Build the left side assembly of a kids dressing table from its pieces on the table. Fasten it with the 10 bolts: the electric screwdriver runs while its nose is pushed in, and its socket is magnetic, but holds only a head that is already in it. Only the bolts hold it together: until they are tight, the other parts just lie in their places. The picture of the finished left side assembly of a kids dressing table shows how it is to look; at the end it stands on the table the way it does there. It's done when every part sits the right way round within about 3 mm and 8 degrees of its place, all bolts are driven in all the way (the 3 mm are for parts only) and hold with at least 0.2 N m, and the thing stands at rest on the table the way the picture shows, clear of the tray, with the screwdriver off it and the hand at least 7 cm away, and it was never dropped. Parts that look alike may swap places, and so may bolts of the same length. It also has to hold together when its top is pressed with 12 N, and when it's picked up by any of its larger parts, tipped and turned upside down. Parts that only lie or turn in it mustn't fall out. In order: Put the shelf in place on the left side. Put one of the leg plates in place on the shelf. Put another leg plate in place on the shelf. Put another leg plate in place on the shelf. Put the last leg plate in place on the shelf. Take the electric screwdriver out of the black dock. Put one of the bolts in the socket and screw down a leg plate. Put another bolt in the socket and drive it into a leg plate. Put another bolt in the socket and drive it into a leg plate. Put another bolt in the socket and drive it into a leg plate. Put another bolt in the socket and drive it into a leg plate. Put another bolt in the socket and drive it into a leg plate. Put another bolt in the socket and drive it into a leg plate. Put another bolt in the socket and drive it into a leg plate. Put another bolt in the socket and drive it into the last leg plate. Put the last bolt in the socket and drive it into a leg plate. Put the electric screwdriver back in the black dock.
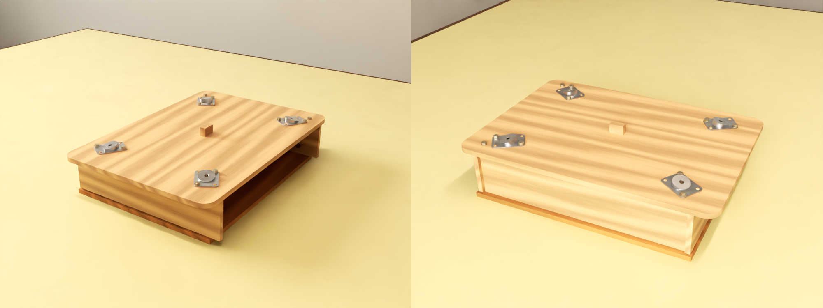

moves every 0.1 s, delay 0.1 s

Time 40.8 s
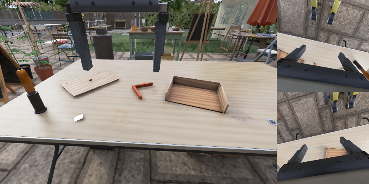C531 R587508292500600500400500505110e609485231 L492521301500600500400500506110e428498294 E503531

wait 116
R500498500 L500498500
R500493500e500493500 L500493500e500493500
R500486500e500485500 L500486500e500485500
R500479500e501478500 L500479500e499478500
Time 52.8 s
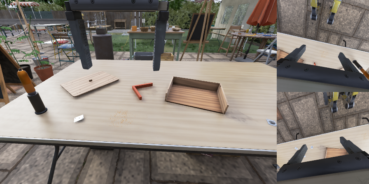C531 R587508292500600500400500505110e609486231 L492520301500600500400500506110e428499293 E503531

R500474500e501473500 L500474500e500474500
R500471500e501469500 L500471500e500470501
R500470500e502468500 L500470500e499469502
R500471500e504468500 L500471500e499469503
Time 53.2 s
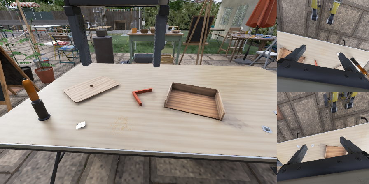C531 R587506292500600500400500505110e608486231 L492518301500600500400500506110e429498293 E503531

R500475500e506470500 L500475500e498472505
R500481500e508474499 L500481500e497477506
R500489500e508481499 L500489500e497484506
hold
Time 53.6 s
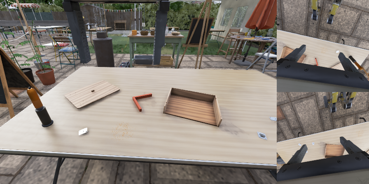C531 R587506292500600500400500505110e607485231 L492518301500600500400500506110e429497292 E503531

hold
hold
hold
hold
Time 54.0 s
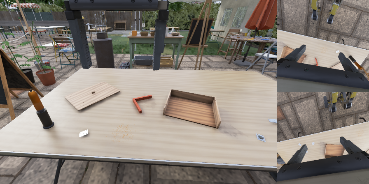C531 R587508292500600500400500505110e609485231 L492520301500600500400500506110e428498293 E503531

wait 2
E499504
E496523
E492550
E489573
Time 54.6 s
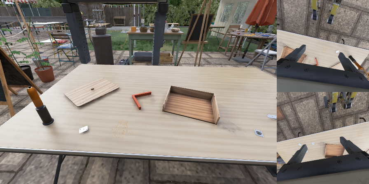C534 R586506293500600500400500504110e609484232 L491519301500600500400500505110e428496293 E503534

E488576
E491557
hold
hold
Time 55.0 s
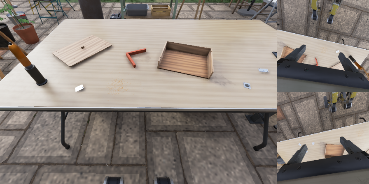C550 R583500300500600500400500500110e608477240 L488512304500600500400500500110e425490292 E500551

hold
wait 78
E498500
E484500
E455500
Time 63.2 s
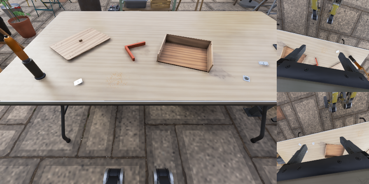C552 R583499301500600500400500499110e608477241 L487511304500600500400500500110e424489292 E500552

E423500
E399500
E393500
E407500
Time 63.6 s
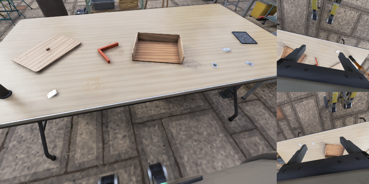C552 R561499320500600500404500473110e601477270 L468511298500600500404500473110e410489270 E484552

E438500
hold
hold
hold
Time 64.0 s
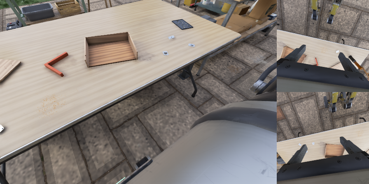C552 R528499335500600500418500443110e582477301 L447511284500600500418500443110e402489239 E465552

hold
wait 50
E504500
E524500
E554500
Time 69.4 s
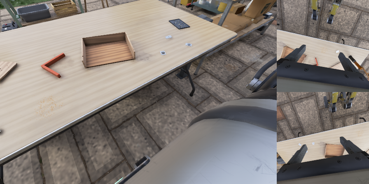C552 R530499335500600500417500444110e584477299 L448511285500600500417500445110e402489241 E467552

E586500
E605500
E605500
E585500
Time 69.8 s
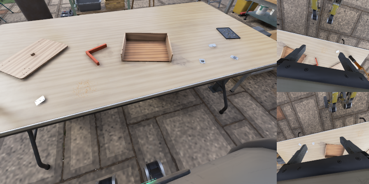C552 R564499318500600500403500476110e602477266 L470511299500600500403500476110e412489273 E486552

E552500
hold
hold
hold
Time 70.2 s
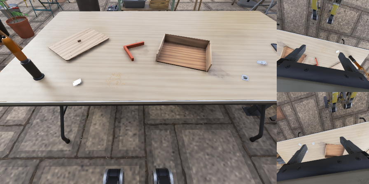C552 R582499301500600500400500499110e608477242 L487511304500600500400500499110e424489292 E500552

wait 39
R501500500
R503500499500502500500
R507501497501504500500
R511502495501506501500e505504491
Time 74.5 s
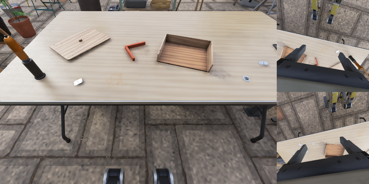C552 R583499300500600500400500501110e608477241 L487511304500600500400500500110e425489292 E500552

R514503494501507502500
R516504492501509502500e507506487
R518506491501511502500
R520508490501511502500e509510483
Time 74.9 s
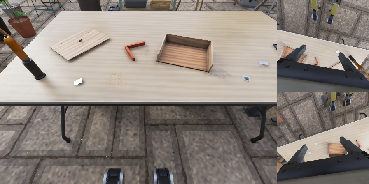C552 R589501298498600502401498512110e611479236 L487511304500600500400500500110e425489292 E500552

R522510489501512503500
R522512488501513503500e511515482
R522516488501514504500e511517481
R520519488500514505500e511520482
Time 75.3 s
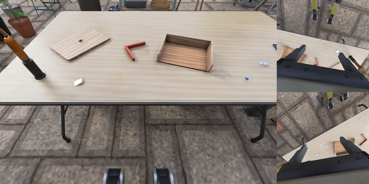C552 R599505293494600505405493530110e616485229 L487512304500600500400500500110e424489292 E500552

R518522489500513506500
R515524491499513507500e512526488
R512526493498512507500
R508528495498511507500
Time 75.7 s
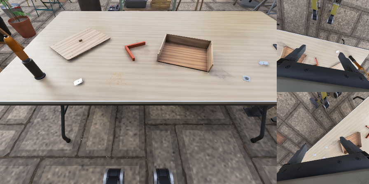C552 R607514288486599507414484549110e621496222 L487511304500600500400500500110e425489292 E500552

R503530498498509507500
R498530501497508507500e509527500
R494529504497506506500e508527505 L500500500
R489529507497505505500e508527510
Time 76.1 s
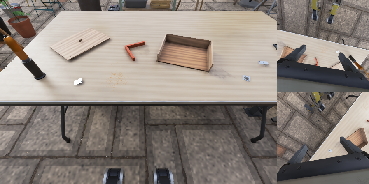C552 R608527287476597506425477562110e626509221 L487511304500600500400500500110e425489292 E500552

R485527509496503504500e507526514
R481523511496502503500e505523518
R478521511497501502500e504521520
R476518512497500501500
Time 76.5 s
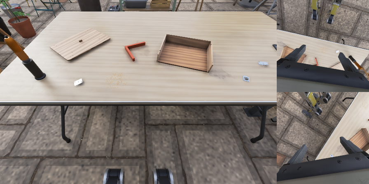C552 R602539291470595503430476567110e629520226 L487512304500600500400500500110e425489292 E500552

R475514512498499499500
R474512511498498498500
R475510510498498497500e499506525
R476508509499498495500e498500523
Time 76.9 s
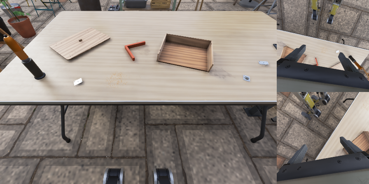C552 R591546296470596499429479567110e630526237 L487511304500600500400500500110e425489292 E500552

R477506508500498494500e497496521 Le500501499
R479504507500498494500
R480498507500498492500e495488523
R480497506501499491500
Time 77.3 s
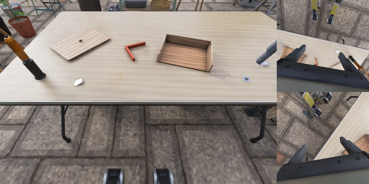C552 R581549300479598497425486565110e628525249 L487512304500600500400500500110e424489292 E500552

R485501503501499492500e495488515
R490502502501499493500
R491500502501500494500e496489510
R493500502501500495500
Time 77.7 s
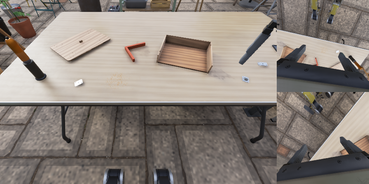C552 R575551302490599498423494564110e626523254 L487513304500600500400500500110e424490293 E500552

R495499501502500495500e496491506
R496500501501500496500
R497499501501500497500
R499500500501500498500e499494501
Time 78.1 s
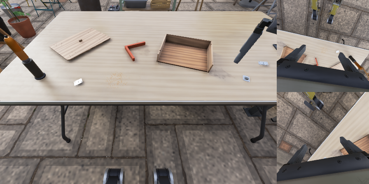C552 R572550302498600499423499564110e625518257 L487512304500600500400500500110e425489292 E500552

R499500500
hold
hold
hold
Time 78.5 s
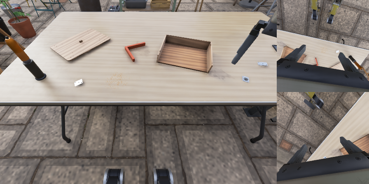C552 R572550302500600500423499564110e625517257 L487513304500600500400500500110e424490293 E500552

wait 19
B500500502
R498500502 L498500500500499500500 B499500510
R494500505500498499500 L494500499500498500500 B499500520
R489500508500496499500 L489500498500497500500 B498500531
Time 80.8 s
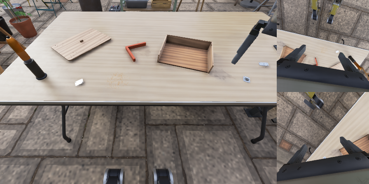C552 R571550303499600500423499564110e624517258 L487512304500600500400500499110e424490292 E500552

R487500511500496500500 L487500498500496500500 B497500541
R487500511500496500500 L487500498500495500500 B496500550
R487500509500496500500 L487499497500496500500 B496500557
R488500508500496500500 L488499497500496500500 B496500564
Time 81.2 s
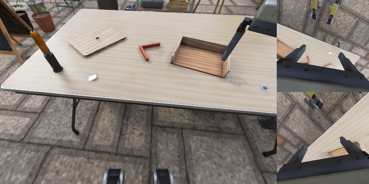C552 R566550307500600500419500559110e621515264 L482513303500600500400500493110e419490291 E500552

R490500508500496500500 L490500497500497500500 B495499570
R491500507500497500500 L492500498500497500500 B495499574
R492500505500498500500 L494500498e494498495 B495500577
R494500503 L495500499500498500500 B495500578
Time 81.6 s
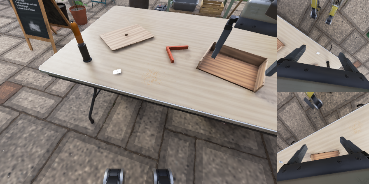C552 R561551310500600500416500554110e616514273 L477512302500600500401500488110e412491286 E500552

R496499502501499500500 L496500499 B494500578
B494500576
R501500499 L501500500 B495499573
R503500498500501500500 L503500501500501500500 B495499568
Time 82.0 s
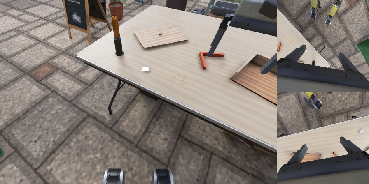C552 R560550311500600500415500553110e617514271 L476512301500600500401500487110e414490288 E500552

R506500497 L506500502500502500500 B496500562
R507500495500502500500 L507500501500502500500 B496500556
R508500494500503500500 L508500502500503500500 B497500548
R511500492500504500500 L510500502500503500500 B497500538
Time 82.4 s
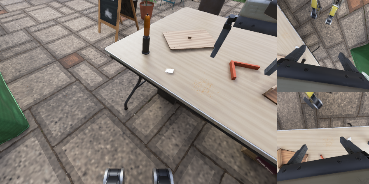C552 R562550310500600500416500555110e619514269 L478512302501600500401501489110e416490289 E500552

R513500491500504500500 L511500503500504500500 B498500528
R514500490500504500500 L512500503500504500500 B499500518
R513500490500504501500 L514500502500504500500 B500500508
R513501490500504501500 L514500502500504500500 B505500501
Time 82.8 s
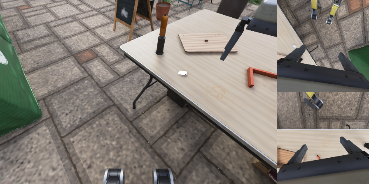C552 R568550305500600500420500560110e623517261 L483512303501600500400501495110e421490291 E500552

R511501491500504500500 L511500502500504500500 B515500499
R506500496 L506500503 B526500500
R502500500 L502501503500501500500 B537500500
B546500500
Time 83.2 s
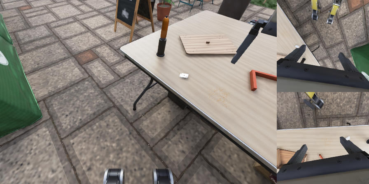C552 R571550303500600501423499564110e624518258 L487512304501600500400501499110e424489293 E500552

R501501500 B553500500
B559500500
B563500500
B565500500
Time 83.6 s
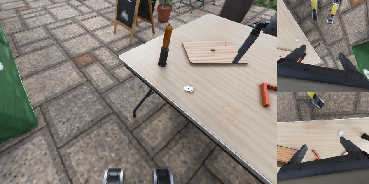C552 R572550302500600500423499564110e625518258 L487512304501600500400501500110e424489292 E500552

B565500500
B563500500
B559500500
B553500500
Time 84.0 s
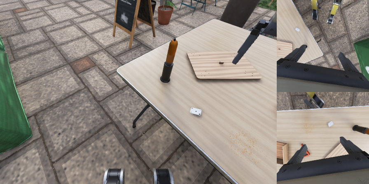C552 R572550302500600500423500564110e625518257 L487512304501600500400501500110e424489292 E500552

B546500500
B537500500
B526500500
B515500500
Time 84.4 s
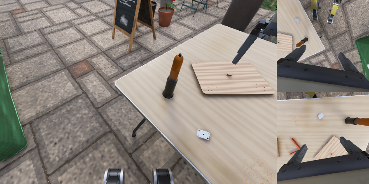C552 R572550302500600500423500564110e625518258 L487512304501600500400501500110e424489293 E500552

hold
hold
hold
hold
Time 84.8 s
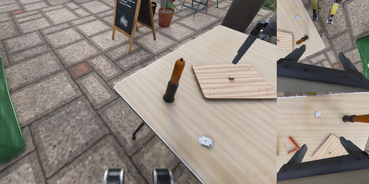C552 R572550302500600500423500564110e625518257 L487512304501600500400501500110e424489292 E500552

hold
hold
hold
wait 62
R500497500 L497502500500499500489
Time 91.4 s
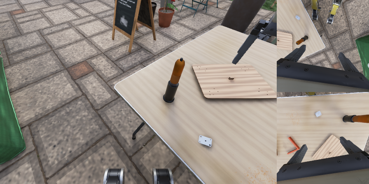C552 R572550302500600500423500564110e625518257 L487512304501600500400501500110e424489292 E500552

R501488501500501500500 L489507499500496500500e486499494
R502484503500506500490 L478514499500493500480e473497487
R505492507500517500500 L468519499500490500500e463495479
R508503511500526500490 L463523499500488500479e459498475
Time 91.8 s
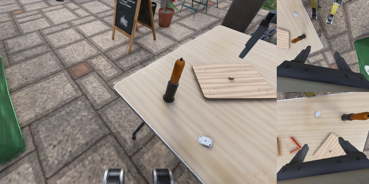C552 R573546304500600500431499573100e624516258 L479518304500600500401500490079e414488287 E500552

R509510512500530500500 L461525498500487500500
R509512513500531500491 L459525498500486500485
R509513514500531500500 L458525499500486500500e463519480
R509513513500531500490 L458526499499487500500
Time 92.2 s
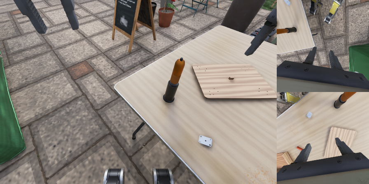C552 R577550310499600500472500596081e624518259 L461529303501600501405501469042e396494278 E500552

R510512513500532500500 L459526498499487500500
R510512513500532500490 L459526499500486501500
R509512513500531500500 L459526499500486501500
R509512513500531499491e499499502 L460526499500487500503e476522472
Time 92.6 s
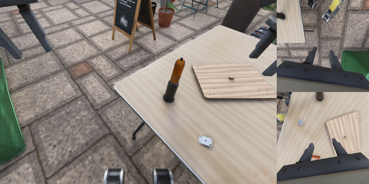C552 R581555315499600500514500599061e624519259 L445539302501600500412501453042e386503270 E500552

R509512513500531499500 L463524499500488500500
R510511513501531500490 L468520499500489500495
R510512513501531500500 L477515499500492501500
R510513513500532500493 L486509500500495501500
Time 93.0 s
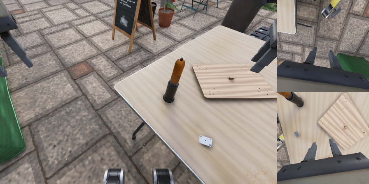C552 R585561321499600500558500581042e624520260 L430549302501600500422501438040e376512258 E500552

R509512513500531500500 L494504500
R509512513500531500496 L498501500
R510512513500531500500
R510513513500531500500
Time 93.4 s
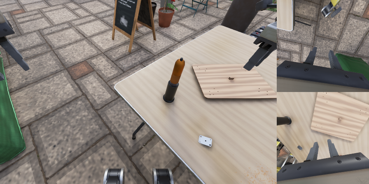C552 R590566326499600500589501545031e623521262 L427551302500600500424501436040e375515256 E500552

R510512513500532499500e498499505
R510512513500532499500
R510512513501531500500
R509513513501531500503
